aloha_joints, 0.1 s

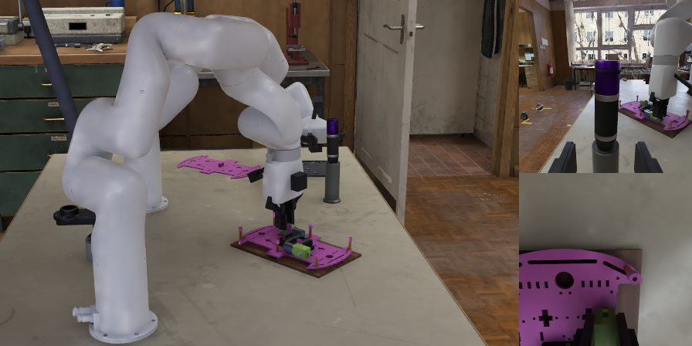R joints 40 23 9 118 -5 37 -81, 405 64 57, 2 4 -100, 74 68 4, 18. L joints -19 51 -23 92 77 120 -149, 554 404 145, 11 -99 0, -99 -11 -1, 52. Camera 208 -1636 709, 8 95 -30, 100 -8 0
[-0.338, 0.885, -0.399, 1.613, 1.341, 2.100, -2.602, 0.58, 0.702, 0.404, 0.154, 2.061, -0.087, 0.644, -1.411, 0.20]

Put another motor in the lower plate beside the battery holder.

[-0.339, 0.885, -0.399, 1.613, 1.342, 2.100, -2.602, 0.58, 0.721, 0.436, 0.144, 1.999, -0.107, 0.722, -1.388, 0.09]
